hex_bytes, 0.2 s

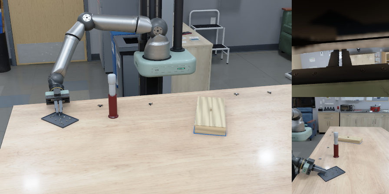R -404 752 1585, 23 38 -90, 97 0 25, 6. Base. Camera 771, 0 39 92, 100 0 0

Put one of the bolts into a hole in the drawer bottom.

6A47FC7827E38177FAFFF800800800
